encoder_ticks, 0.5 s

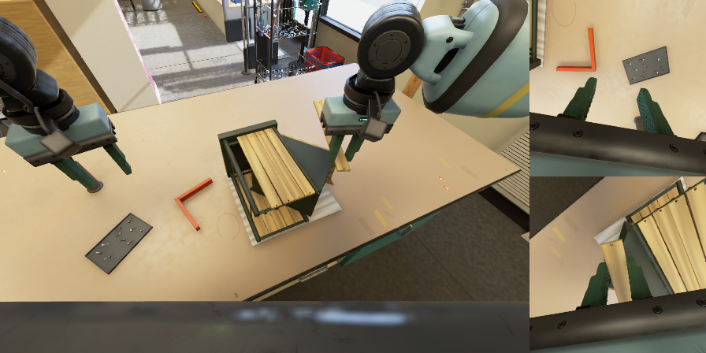R joints 123 38 -89 106 98 -94 66, 473 -158 263, 0 0 -100, -5 100 0, 25. L joints 120 63 -83 120 -81 99 -93, 419 297 270, 0 0 -100, -49 87 0, 56. Torso joints 427. Base. Head 0 52. Camera 178 0 569, 62 0 -79, 0 -100 0
3446,2479,1039,3259,3165,974,2799,25,3414,2770,1109,3415,1121,3178,990,56,427,0,0,2048,2047,2640

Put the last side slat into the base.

3447,2317,1048,3258,3173,989,2789,15,3417,2770,1111,3416,1123,3180,991,56,426,0,0,2048,2047,2640
